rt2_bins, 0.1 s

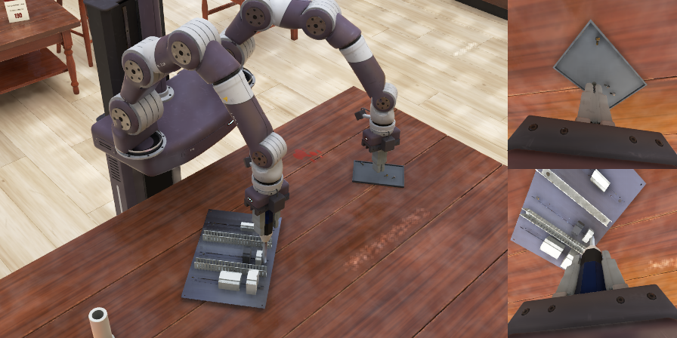R 441 -167 140, 0 -1 -100, 26 97 0, 33. L 502 298 47, 9 -5 -100, 49 87 0, 2. Base. Camera 1071 -1062 1218, -46 62 -64, 80 60 1

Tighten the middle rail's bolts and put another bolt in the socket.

0 128 128 132 128 128 128 254 128 128 128 128 128 128 255 128 128 128
